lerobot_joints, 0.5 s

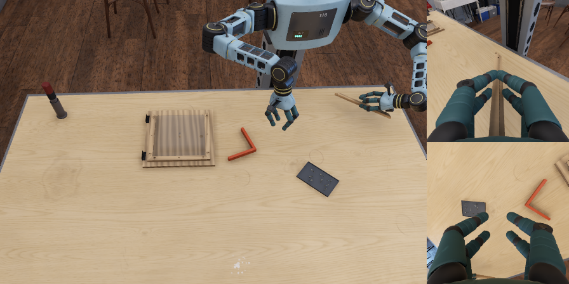R joints 109 54 -99 97 -84 83 0, 538 -241 1024, 22 6 -97, -71 -68 -21, 28, tips 19 -22 131, 19 22 131, -19 23 130, -19 -22 131. L joints 63 59 -84 83 132 -97 -35, 353 229 858, -62 -59 -51, -64 76 -11, 0, tips 19 4 131, 19 -6 132, -19 -15 132, -19 15 132. Torso joints 659. Base. Camera 1272 -632 1995, -58 11 -81, 18 98 1
{"right_j1.pos": 109.1, "right_j2.pos": 53.6, "right_j3.pos": -98.6, "right_j4.pos": 96.9, "right_j5.pos": -84.4, "right_j6.pos": 83.3, "right_j7.pos": -0.2, "right_grip.pos": 25, "right_thumb_x.pos": 18.9, "right_thumb_y.pos": -22.5, "right_thumb_z.pos": 130.7, "right_index_x.pos": 18.6, "right_index_y.pos": 22.1, "right_index_z.pos": 131.0, "right_middle_x.pos": -18.6, "right_middle_y.pos": 22.6, "right_middle_z.pos": 130.4, "right_ring_x.pos": -18.6, "right_ring_y.pos": -22.0, "right_ring_z.pos": 131.0, "left_j1.pos": 63.3, "left_j2.pos": 59.3, "left_j3.pos": -84.4, "left_j4.pos": 83.3, "left_j5.pos": 132.1, "left_j6.pos": -97.2, "left_j7.pos": -34.7, "left_grip.pos": 0, "left_thumb_x.pos": 18.6, "left_thumb_y.pos": 3.8, "left_thumb_z.pos": 130.8, "left_index_x.pos": 18.6, "left_index_y.pos": -6.5, "left_index_z.pos": 132.0, "left_middle_x.pos": -18.6, "left_middle_y.pos": -15.4, "left_middle_z.pos": 132.4, "left_ring_x.pos": -18.6, "left_ring_y.pos": 15.1, "left_ring_z.pos": 131.7, "t1.pos": 658.5, "forward.pos": 0.0, "left.pos": 0.0, "turn_left.pos": 0.0}

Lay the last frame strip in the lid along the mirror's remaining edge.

{"right_j1.pos": 107.8, "right_j2.pos": 50.1, "right_j3.pos": -96.3, "right_j4.pos": 90.5, "right_j5.pos": -75.5, "right_j6.pos": 86.7, "right_j7.pos": 0.1, "right_grip.pos": 26, "right_thumb_x.pos": 18.9, "right_thumb_y.pos": -22.8, "right_thumb_z.pos": 130.7, "right_index_x.pos": 18.6, "right_index_y.pos": 22.6, "right_index_z.pos": 130.9, "right_middle_x.pos": -18.6, "right_middle_y.pos": 23.2, "right_middle_z.pos": 130.4, "right_ring_x.pos": -18.6, "right_ring_y.pos": -22.6, "right_ring_z.pos": 131.0, "left_j1.pos": 65.4, "left_j2.pos": 62.5, "left_j3.pos": -79.5, "left_j4.pos": 98.7, "left_j5.pos": 124.2, "left_j6.pos": -85.3, "left_j7.pos": -39.6, "left_grip.pos": 0, "left_thumb_x.pos": 18.6, "left_thumb_y.pos": -8.9, "left_thumb_z.pos": 123.9, "left_index_x.pos": 18.6, "left_index_y.pos": 15.0, "left_index_z.pos": 120.2, "left_middle_x.pos": -18.6, "left_middle_y.pos": 9.2, "left_middle_z.pos": 120.9, "left_ring_x.pos": -18.6, "left_ring_y.pos": -7.5, "left_ring_z.pos": 121.3, "t1.pos": 658.5, "forward.pos": 0.0, "left.pos": 0.0, "turn_left.pos": 0.0}
